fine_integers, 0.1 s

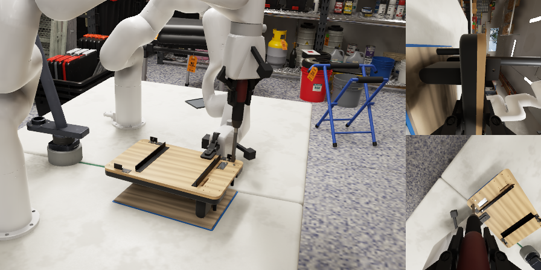R 516 -11 279, 0 -6 -100, -74 -67 4, 33. L 447 -7 84, -13 -99 -3, -1 -3 100, 23. Camera 670 -1010 610, -22 89 -40, 96 26 5
51584,-1082,27886,28209,-12489,443,3342,44673,-710,8448,15942,-1068,-1006,2297

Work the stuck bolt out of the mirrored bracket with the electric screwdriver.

51581,-1122,27764,28235,-12498,430,0,44708,-862,8428,16189,-1107,-990,0
